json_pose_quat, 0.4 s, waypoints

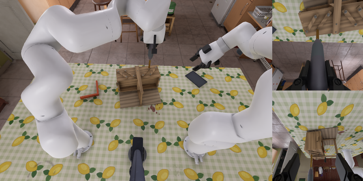R 480 -326 254, 0 57 -82, -100 -1 0, 75. L 517 -59 352, 33 1 -94, -3 100 0, 31. Camera -90 3 796, 55 2 -83, 4 -100 0
{"right": {"position": [0.480, -0.326, 0.254], "rotation": [0.211, -0.677, 0.672, 0.213], "gripper": 0.075}, "left": {"position": [0.517, -0.059, 0.352], "rotation": [0.169, -0.014, 0.986, 0.001], "gripper": 0.031}}

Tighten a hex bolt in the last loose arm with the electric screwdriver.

{"left": {"position": [0.516, -0.060, 0.343], "rotation": [0.166, -0.014, 0.986, 0.003], "gripper": 0.001}}
